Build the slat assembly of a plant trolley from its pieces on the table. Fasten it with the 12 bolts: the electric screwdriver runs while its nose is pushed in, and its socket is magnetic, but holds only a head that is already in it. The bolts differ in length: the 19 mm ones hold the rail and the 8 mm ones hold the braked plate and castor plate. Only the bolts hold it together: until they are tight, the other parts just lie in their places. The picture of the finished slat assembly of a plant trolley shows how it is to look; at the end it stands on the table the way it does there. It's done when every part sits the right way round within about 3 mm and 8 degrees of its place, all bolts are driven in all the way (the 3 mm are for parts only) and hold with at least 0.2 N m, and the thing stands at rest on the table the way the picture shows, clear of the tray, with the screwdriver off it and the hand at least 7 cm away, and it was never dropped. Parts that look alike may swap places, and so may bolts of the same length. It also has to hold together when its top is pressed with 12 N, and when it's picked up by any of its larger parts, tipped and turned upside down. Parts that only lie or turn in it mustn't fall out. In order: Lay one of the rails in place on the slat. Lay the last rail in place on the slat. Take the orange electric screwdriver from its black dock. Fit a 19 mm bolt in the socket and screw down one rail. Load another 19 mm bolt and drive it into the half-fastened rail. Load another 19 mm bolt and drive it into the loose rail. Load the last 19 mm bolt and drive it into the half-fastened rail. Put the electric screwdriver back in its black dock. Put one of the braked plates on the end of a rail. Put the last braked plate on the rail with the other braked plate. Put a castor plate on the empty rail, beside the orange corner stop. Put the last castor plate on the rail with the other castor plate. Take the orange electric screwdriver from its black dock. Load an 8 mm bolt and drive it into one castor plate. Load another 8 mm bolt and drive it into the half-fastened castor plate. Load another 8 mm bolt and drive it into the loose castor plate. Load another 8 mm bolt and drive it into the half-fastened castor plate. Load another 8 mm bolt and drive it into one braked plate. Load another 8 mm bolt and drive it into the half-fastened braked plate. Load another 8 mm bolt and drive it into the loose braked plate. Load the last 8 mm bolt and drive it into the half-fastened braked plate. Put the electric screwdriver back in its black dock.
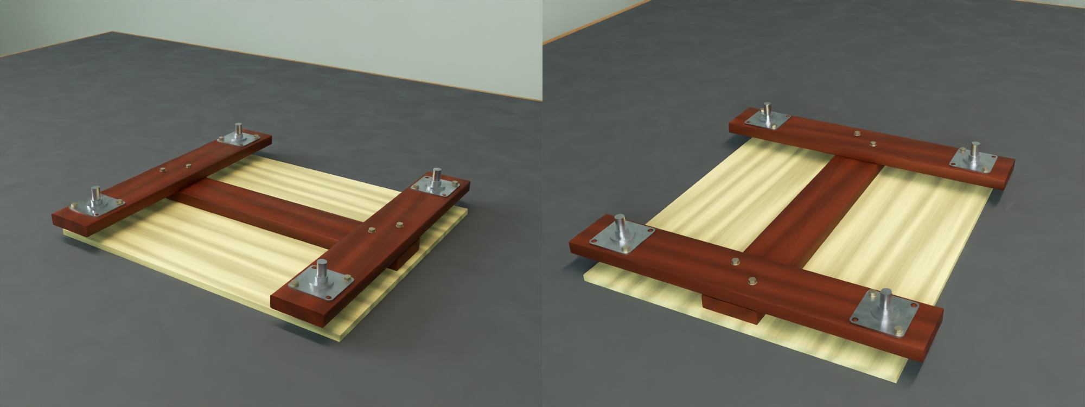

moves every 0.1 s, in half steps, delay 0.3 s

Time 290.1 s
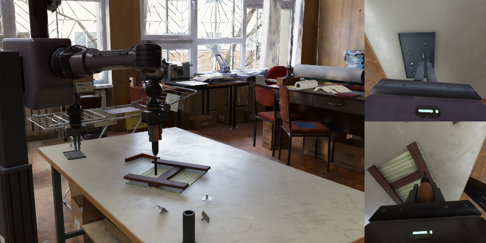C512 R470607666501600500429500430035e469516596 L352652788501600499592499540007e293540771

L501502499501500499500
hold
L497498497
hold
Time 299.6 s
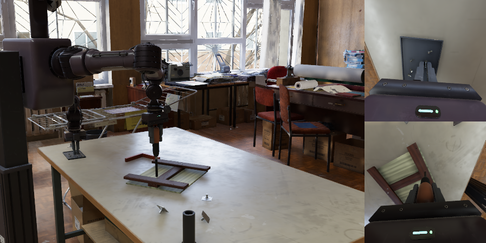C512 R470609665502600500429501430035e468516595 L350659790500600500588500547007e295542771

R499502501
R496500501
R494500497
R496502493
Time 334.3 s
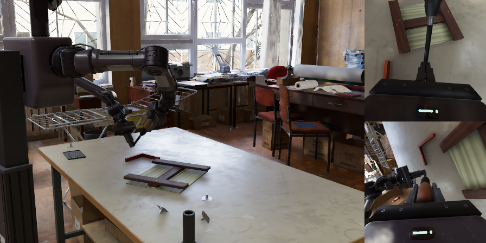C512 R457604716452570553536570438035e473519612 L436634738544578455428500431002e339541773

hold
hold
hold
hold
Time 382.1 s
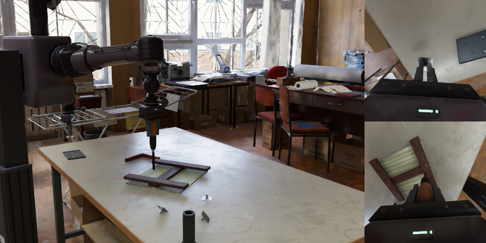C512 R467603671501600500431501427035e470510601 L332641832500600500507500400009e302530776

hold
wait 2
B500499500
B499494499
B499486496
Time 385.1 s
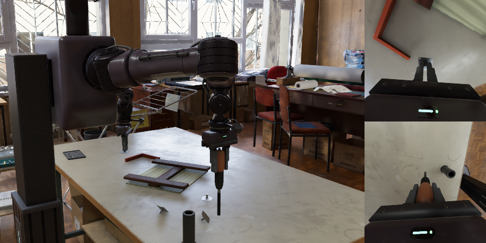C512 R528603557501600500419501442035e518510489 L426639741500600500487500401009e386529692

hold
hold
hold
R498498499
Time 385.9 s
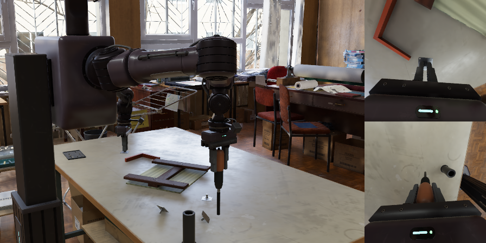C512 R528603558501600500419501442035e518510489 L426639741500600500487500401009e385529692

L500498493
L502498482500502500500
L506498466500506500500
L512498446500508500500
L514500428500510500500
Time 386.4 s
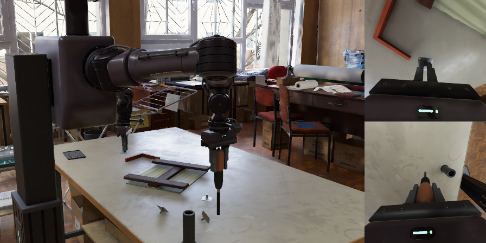C512 R528603558501600500419501442035e518510489 L426640741500600500487500401009e385529692

L518500414500514500500
L522498404500516500500
L525496404500514500500
L527496405498514499500
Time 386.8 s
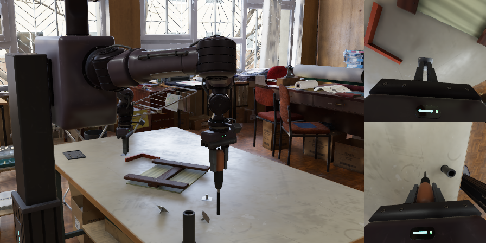C512 R528603558501600500419501442035e518510489 L428640732500600500482500402009e380527692

L525500404498514499500
L524500406500514500500
L523498407500516500500
L522502416498514499500e526502505
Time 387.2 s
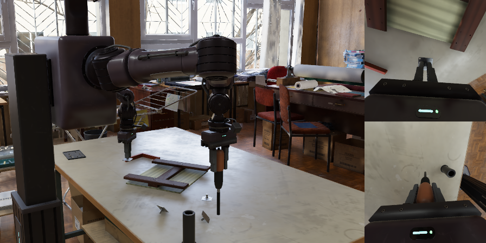C512 R528603558501600500419501442035e518510489 L434640709500600500470500405009e376527691

L516510432498510499500
L512516453500508500500
L504524472
L500524488
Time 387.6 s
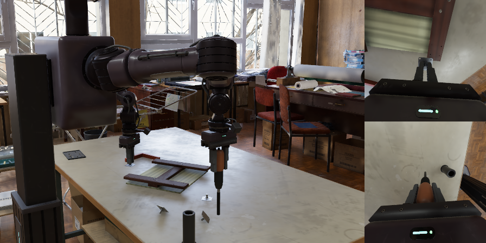C512 R528603558501600500419501442035e518511489 L439640691500600500460500408009e379528692

L496516495
L498508496
hold
hold
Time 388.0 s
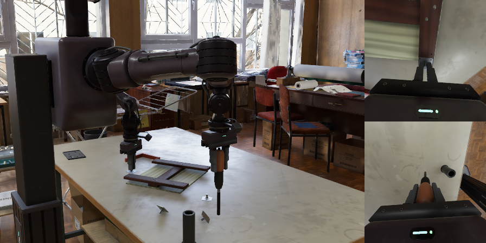C512 R528603558501600500419501442035e518511488 L442645682500600500457500410009e383530692

hold
hold
hold
hold
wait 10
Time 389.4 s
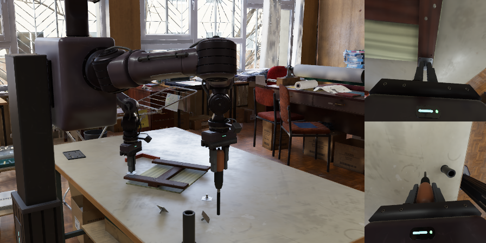C512 R528603558501600500419501442035e518511488 L441646682500600500457500410009e383530692

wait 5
L501502498
L505504496
L506504494
L506504494
L503506495
L502506497
L500506500
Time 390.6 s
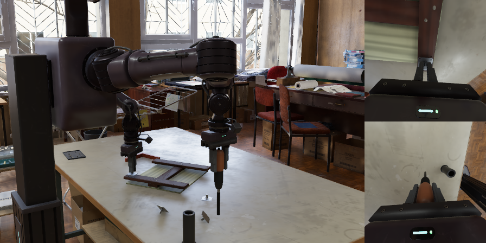C512 R528603558501600500419501442035e518511488 L443647681500600500457500410009e385531692

hold
L497502501
L496500499
hold
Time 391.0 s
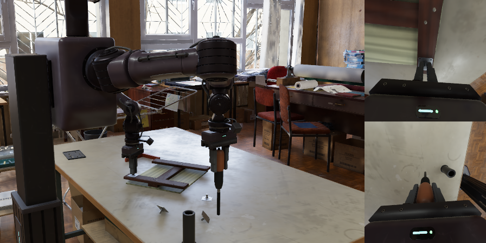C512 R528603558501600500419501442035e518511488 L443649681500600500457500410009e386532692

L494502498
L495502497
L495500497
L498500496
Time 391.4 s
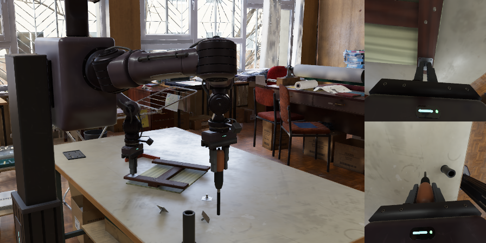C512 R528603558501600500419501442035e518511488 L443649681501600500457500410009e386532692

L499500497
hold
L499500502
L499502502
L497504501
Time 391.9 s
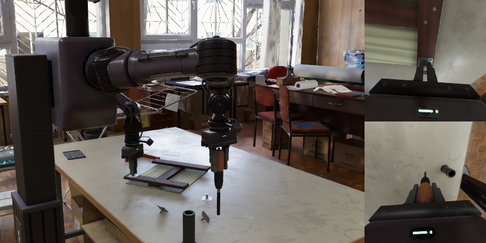C512 R528603558501600500419501442035e518511488 L443649680500600500457500410009e386532692

hold
L497502501
hold
hold
hold
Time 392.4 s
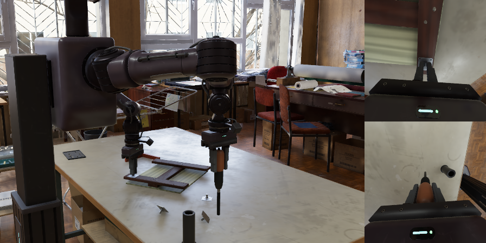C512 R528603558501600500419501442035e518511489 L443649681500600500457500410009e387532692

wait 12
L497500501500500500520
hold
hold
hold
hold
L498500499
hold
hold
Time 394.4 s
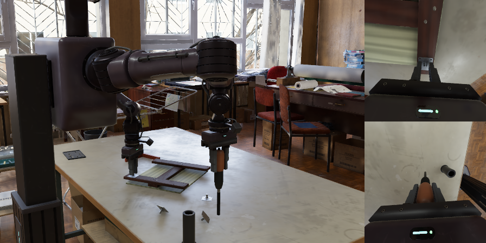C512 R528603558501600500419501442035e518511488 L443650681500600500457500410026e386532692

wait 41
R498496499 L498498499
R498488499 L498494499
R498476499 L498486499
R497460498e497478501 L498472499
R497444498e494464501 L498458499
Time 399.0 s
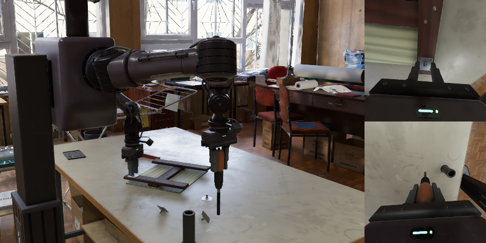C512 R528603558501600500419501442035e518511488 L443650681500600500456500410029e386532692

R498428499e493456500 L498450499
R498420499e487448501 L497450498
R498426499e486450503 L497458501
R498438499e487460501 L497472501
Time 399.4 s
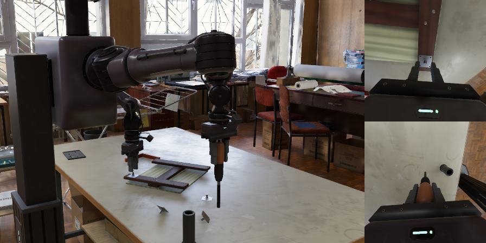C512 R528595558501600500419501442035e516507487 L443644681501600500457500410029e384529692

R498454499
R499472497e495480504 L498496499
R499486497
hold
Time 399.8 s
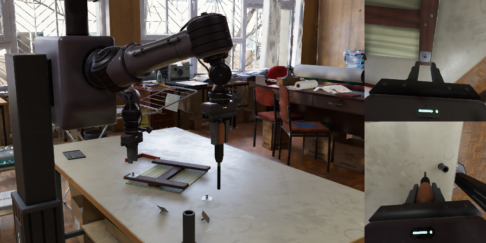C512 R528579558501600500419501442035e513497487 L443635681501600500457500410029e381526692

hold
hold
hold
hold
B494501500
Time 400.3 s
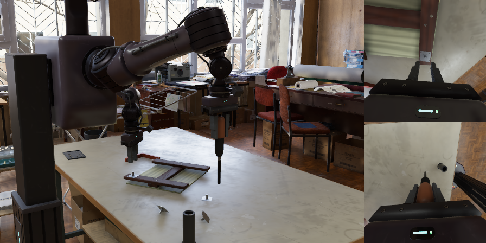C512 R528576557501600500419501442035e512494486 L443635681500600500456500410029e381526692

B480502500
R493494496 L495498497 B466503500
B458503499
B461503499
B473502500
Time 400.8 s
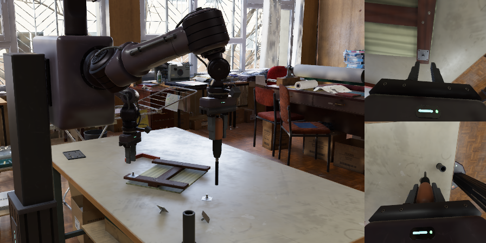C512 R524577556501600499419500442035e509495485 L439635679500600499456499410029e377526690

B489501500
hold
hold
hold
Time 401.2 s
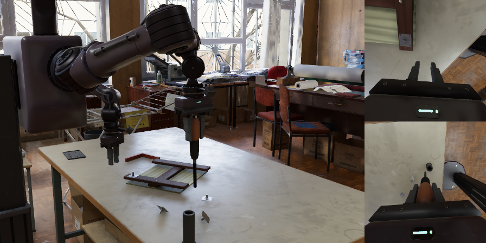C512 R507575546502600500419502442035e494495476 L423634670501600500456501410029e363526682

hold
hold
hold
hold
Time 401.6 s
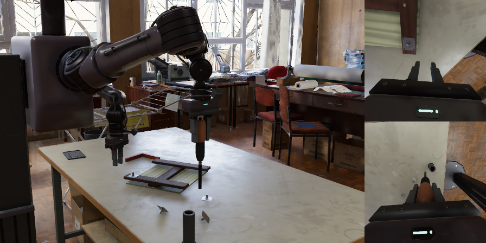C512 R512577549500600499418500442035e495494477 L428636672500600499456499410029e364526683

hold
hold
hold
hold
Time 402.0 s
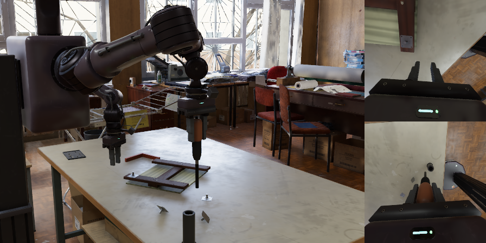C512 R510576547501600500418501442035e494494477 L425635671500600500456500410029e363526682

R492500495500498500500
R489510491500494500500
R485522486500490500500
R479534481500484500500
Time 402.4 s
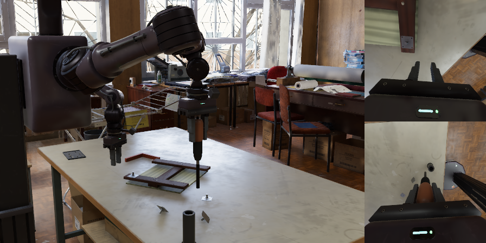C512 R510576548501600500419501442035e494495477 L426635671500600500456500410029e363526683

R475536479500482500500
R478528483499486502500
R484516487499490502500
R492506495498496499500
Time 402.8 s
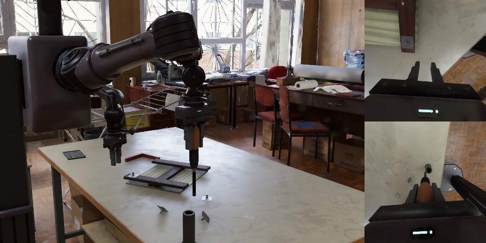C512 R507582544501600500425501434035e494498474 L426635671500600500456500410029e363526683

hold
hold
hold
hold
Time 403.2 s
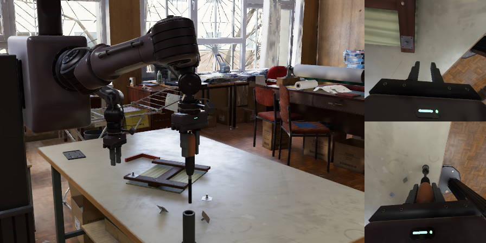C512 R504586542501600499429500430035e494500472 L426635671500600500456500410029e363526683

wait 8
R498498499
R498504499
R497512498
R497524498
R496536499
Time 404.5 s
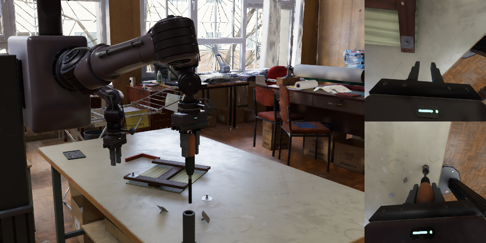C512 R504586543501600499428500430035e494500473 L426635671500600500456500410029e363526683

R496548499e510506514
R497554501
R497558501
R496560499e515538510
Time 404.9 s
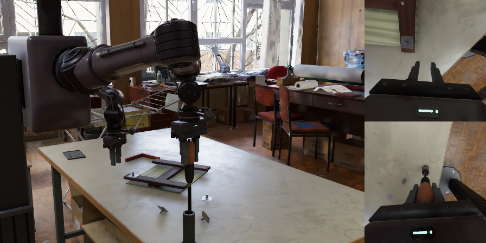C512 R504592542501600499428500430035e495502474 L426635671500600500456500410029e363526683

R497558498e514550504
R499554497
R499544497e509528508
R498530499
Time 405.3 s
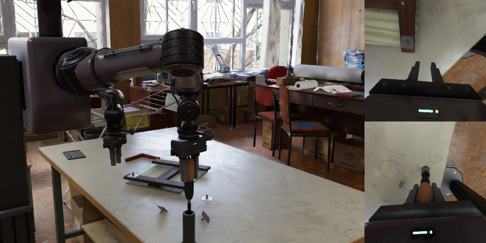C512 R504607543501600498428500430035e498507477 L426635671500600500456500410029e363527683

R498522499e503520502
R497518498
R497512498
R498504499
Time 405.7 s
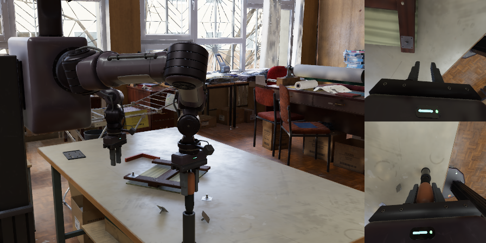C512 R504617543501600499428500430035e500514478 L426635671500600500456500410029e363526683

R500502500
R500500500
hold
hold
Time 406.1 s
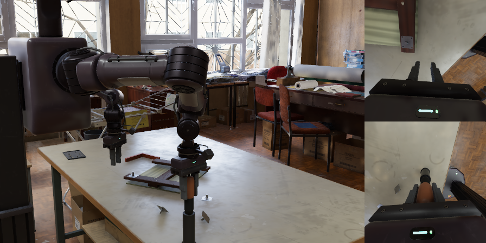C512 R504620542501600498428500430035e500516478 L426635671500600500456500410029e363527683

R500500500503500499500
R500500500503500499535
hold
hold
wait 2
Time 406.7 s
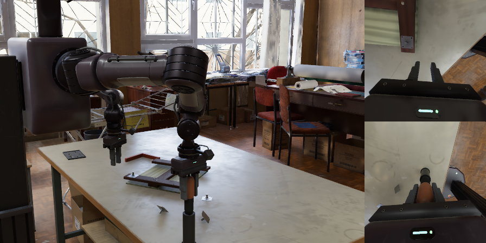C512 R504620542500600499428500430035e500516478 L426635671500600500456500410029e363527683

hold
hold
hold
hold
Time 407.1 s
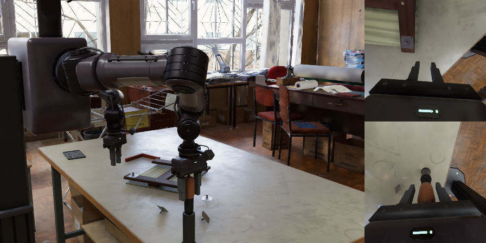C512 R504620543501600499428500430062e500516478 L426635671500600500456500410029e363527683

R498500499
hold
hold
hold
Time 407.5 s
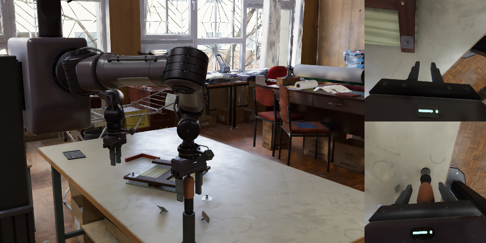C512 R504620543501600500428500430070e500516478 L426635671500600500456500410029e363527683

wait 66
R498490499
R499480497
R499462497
R498444499
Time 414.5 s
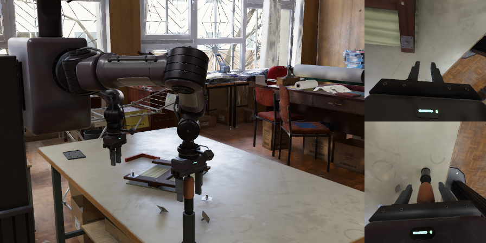C512 R504620543501600499428500430070e500516478 L426635671500600500456500410029e363527683

R501432506500498500500
R504428512498498499515
R509436530498494499500
R516450549499490502500e521466548
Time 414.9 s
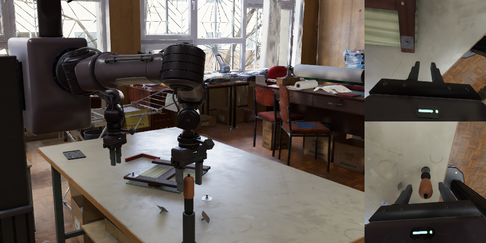C512 R504610543501600500429501430070e498514475 L426635671500600500456500410029e363527683

R522466565501486503500
R529480576500482500500e528456585
R529496579500480500500
R528510574500480500500
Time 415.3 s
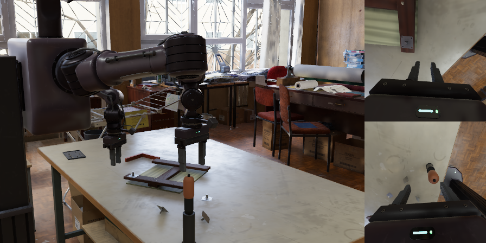C512 R507597551501600499433500426084e500509480 L426635671500600500456500410029e363527683

R523532560502482501500
R519552548503482499500
R513572535501480498500
R508588524501480498500
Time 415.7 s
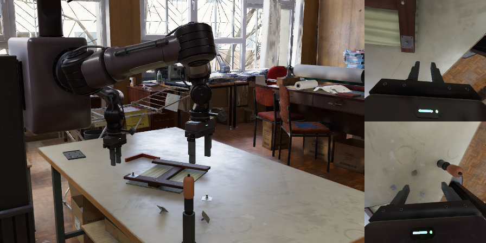C512 R514598568500600499445499417085e505503498 L426635671500600500456500410029e363527683

R507596519503480499500
R510596518502480501500
R508596517500480500500
R506594516501480498500
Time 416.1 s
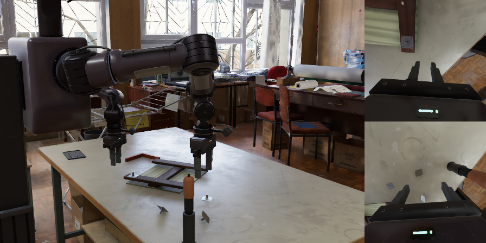C512 R517615576500600499458499409085e508509510 L426635671500600500456500410029e363527682

R506588516503480499500e495546547
R506580513503482499500 Le504502501
R505558511501488498500e492542533
R503536507501492498500
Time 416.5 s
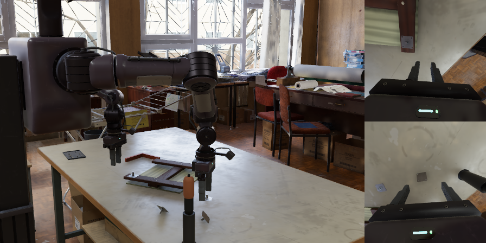C512 R518637581500600499473499404085e509521521 L426635671500600500456500410029e363527682

R500522500
hold
R498500496
hold
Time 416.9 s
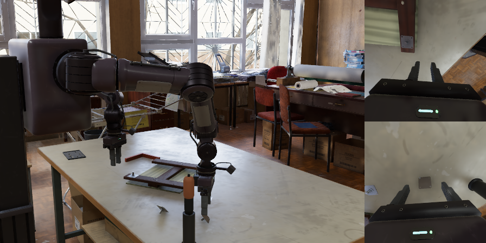C512 R520649584500600500482500402085e508529528 L426635671500600500456500410029e362528682

hold
hold
hold
hold
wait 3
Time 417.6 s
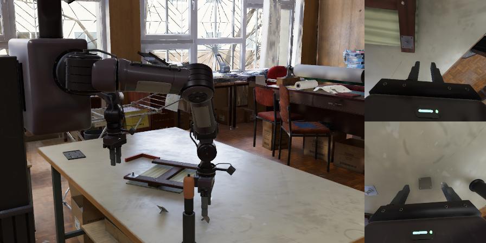C512 R519649584500600500482500402085e508530528 L426635671500600500456500410029e362527682

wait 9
R498502499
R498508499
R497516498
R498526499
R498532499
R498530499
R498524499
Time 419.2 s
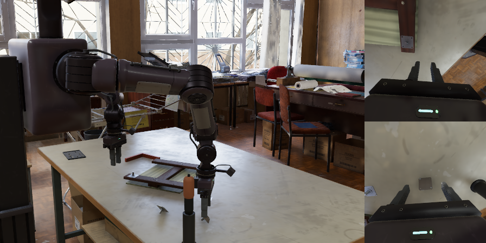C512 R519651584500600500482500402085e507531529 L426635671500600500456500410029e362527682

R498514499
R497508498
hold
R499500497
